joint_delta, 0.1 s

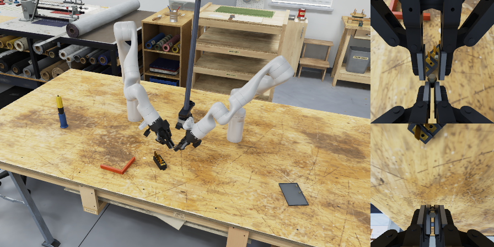R joints 24 34 -6 104 -52 36 -77, 449 59 155, 0 58 -81, -100 0 0, 15. L joints -34 49 -60 114 5 27 75, 449 103 141, 0 -64 -77, -100 0 0, 4. Camera 1671 512 1078, -81 -25 -53, -31 95 3

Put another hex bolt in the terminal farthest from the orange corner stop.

R501500500500500500499495 L500500500500500500500496
